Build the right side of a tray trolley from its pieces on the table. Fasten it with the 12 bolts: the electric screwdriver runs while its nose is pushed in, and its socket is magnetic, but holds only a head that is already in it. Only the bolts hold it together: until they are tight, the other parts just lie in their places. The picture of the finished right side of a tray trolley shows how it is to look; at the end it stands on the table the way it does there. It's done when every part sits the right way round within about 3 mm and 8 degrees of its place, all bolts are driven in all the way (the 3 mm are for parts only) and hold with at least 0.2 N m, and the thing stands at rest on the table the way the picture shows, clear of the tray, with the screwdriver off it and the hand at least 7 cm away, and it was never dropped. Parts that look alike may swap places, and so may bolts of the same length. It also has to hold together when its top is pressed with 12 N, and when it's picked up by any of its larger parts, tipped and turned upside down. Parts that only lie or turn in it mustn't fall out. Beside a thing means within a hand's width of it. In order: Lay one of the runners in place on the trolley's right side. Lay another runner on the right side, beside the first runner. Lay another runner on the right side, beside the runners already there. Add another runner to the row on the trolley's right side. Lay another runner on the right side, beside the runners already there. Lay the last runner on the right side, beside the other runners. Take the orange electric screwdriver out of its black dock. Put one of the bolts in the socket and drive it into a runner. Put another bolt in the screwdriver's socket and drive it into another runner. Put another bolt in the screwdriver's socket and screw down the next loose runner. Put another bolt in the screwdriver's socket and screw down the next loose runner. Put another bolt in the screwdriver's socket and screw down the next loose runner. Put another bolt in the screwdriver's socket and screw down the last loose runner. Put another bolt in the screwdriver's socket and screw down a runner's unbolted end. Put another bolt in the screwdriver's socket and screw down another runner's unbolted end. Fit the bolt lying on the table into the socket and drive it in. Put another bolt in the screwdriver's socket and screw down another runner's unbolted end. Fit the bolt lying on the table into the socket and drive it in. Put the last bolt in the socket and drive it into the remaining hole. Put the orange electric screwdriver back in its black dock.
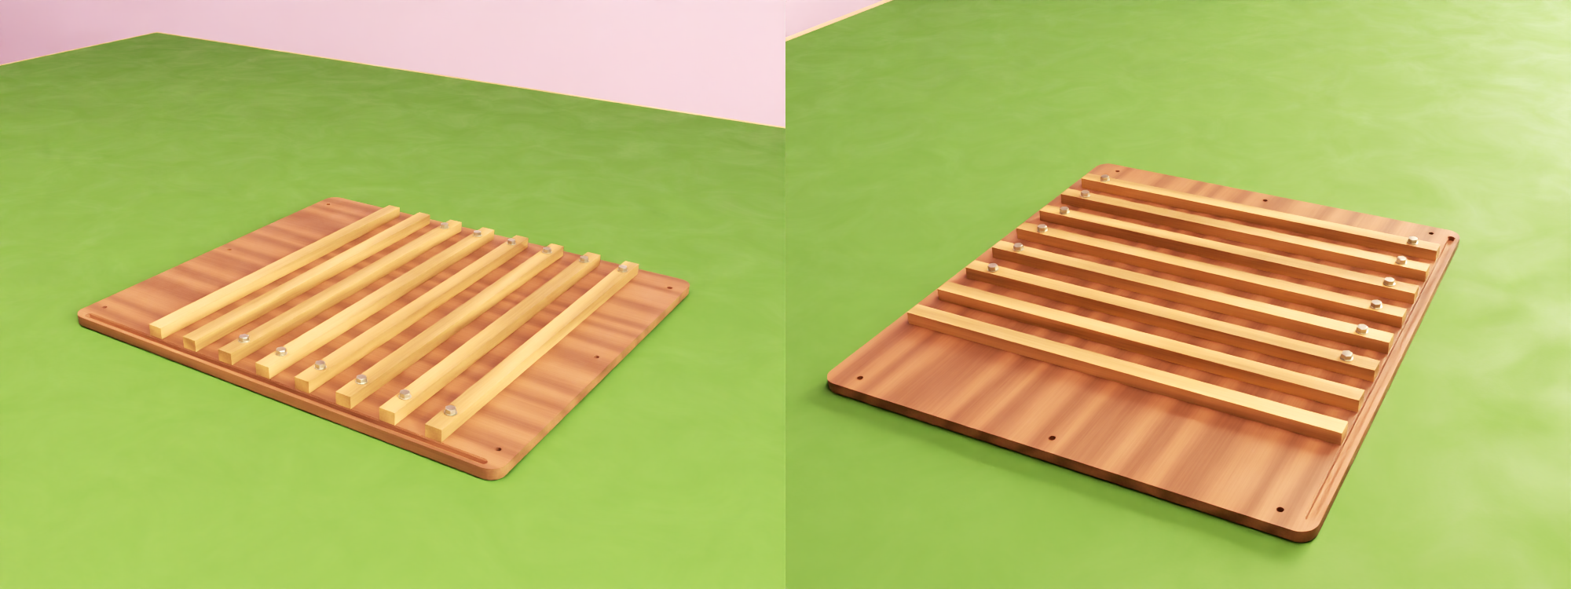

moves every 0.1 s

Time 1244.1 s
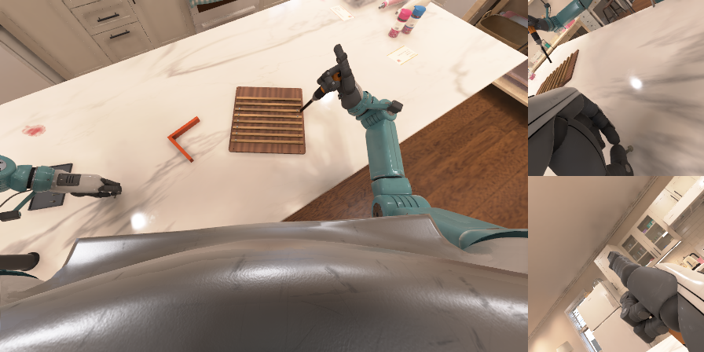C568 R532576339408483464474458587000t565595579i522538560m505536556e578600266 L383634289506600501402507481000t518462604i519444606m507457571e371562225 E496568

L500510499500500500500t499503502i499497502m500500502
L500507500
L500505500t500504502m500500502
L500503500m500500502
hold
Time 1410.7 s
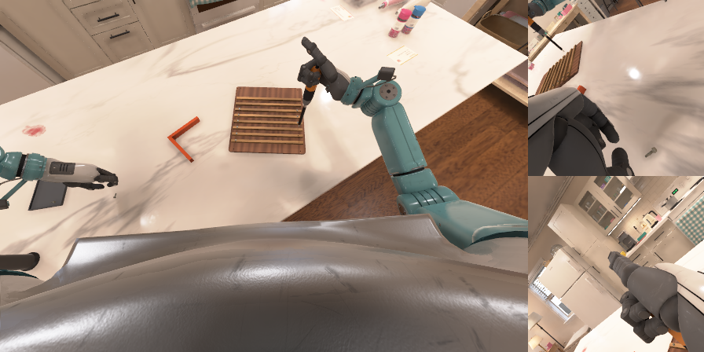C568 R519576343405496468468495595000t565595579i522538559m505536557e590595267 L382627294500600500403500477002t518466606i518440608m506456574e369555226 E496568

R501505501
R500503500500500499500
hold
hold
hold
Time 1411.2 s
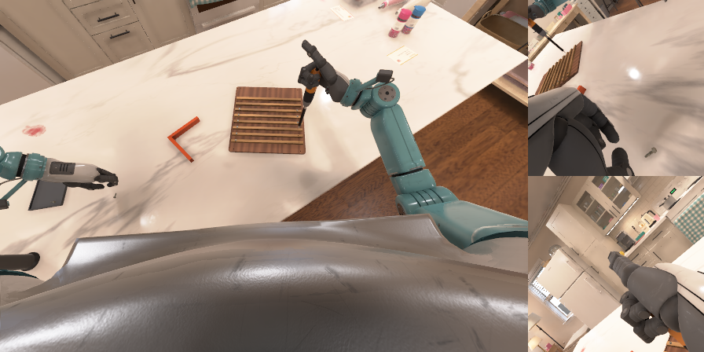C568 R519577343405496468468496595000t565595579i522538559m505536557e590595267 L382627294500600500403500477002t518466606i518440608m506456574e369555226 E496568

hold
R500499500500500499500
hold
hold
hold
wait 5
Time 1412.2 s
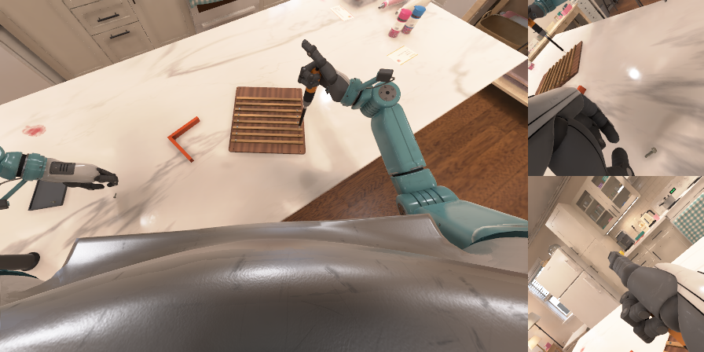C568 R519577343405497468468496595000t565595579i522538559m505536557e590595267 L382627294500600500403500477002t518466606i518440608m506456574e369555226 E496568

hold
hold
hold
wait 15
R499501499
R498503499
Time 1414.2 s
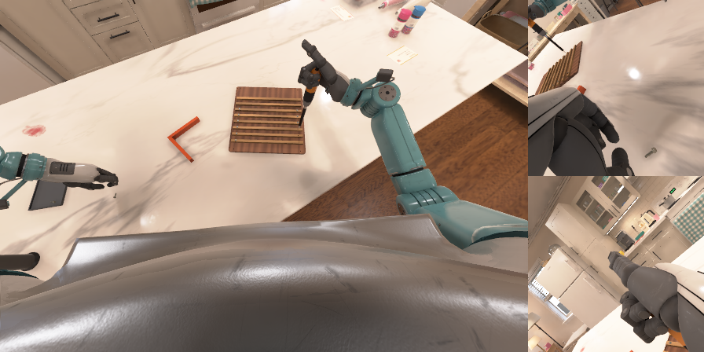C568 R519577343405497468468496595000t565595579i522538559m505536557e590595267 L382627294500600500403500477002t518466606i518440608m506456574e369555226 E496568

R498503499
R499502500
R500501500
R500502500
R500502500
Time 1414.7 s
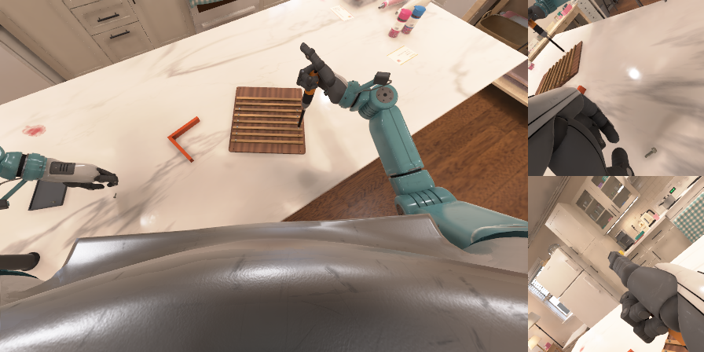C568 R518579343405497468468496595000t565595579i522538559m505536557e589596267 L382627294500600500403500477002t518466606i518440608m506456574e369555226 E496568

R500502500
R500502500
hold
hold
R500500500
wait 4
R500501500
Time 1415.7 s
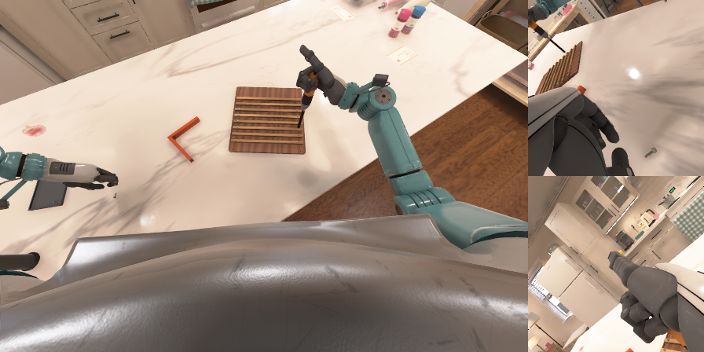C568 R518580343405497468468496595000t565595579i522538559m505536557e589596267 L382627294500600500403500477002t518466606i518440608m506456574e369555226 E496568

R500502500
R500503499
R500502500
R500502500
R500502500
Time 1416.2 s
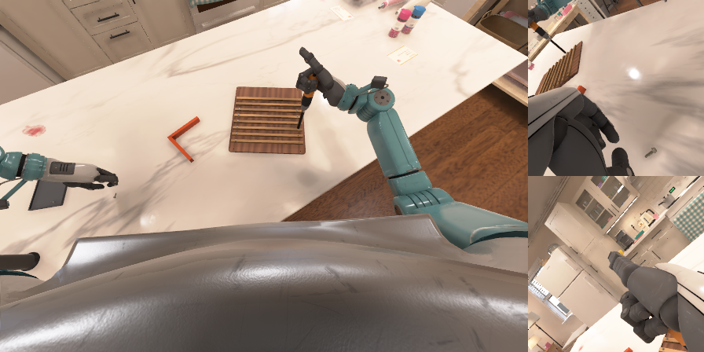C568 R518581343405497468468496595000t565595579i522538559m505536557e588596266 L382627294500600500403500477002t518466606i518440608m506456574e369555226 E496568

R500503500
R500504500
hold
hold
R500504500
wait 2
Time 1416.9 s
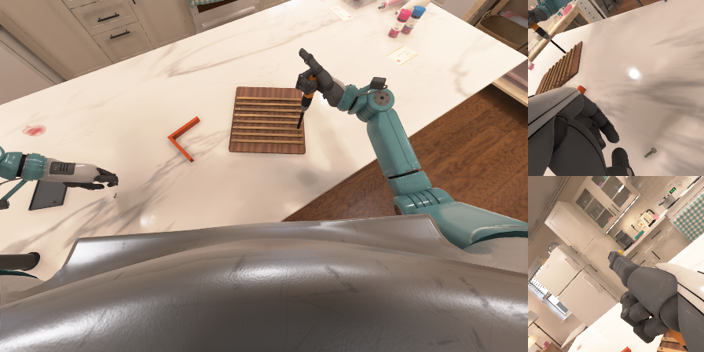C568 R516583343406498467467495594000t565595579i522538559m505536557e587597267 L381628292500600500403500476002t518466606i518440608m506456574e368556225 E496568

hold
hold
R500504500
hold
hold
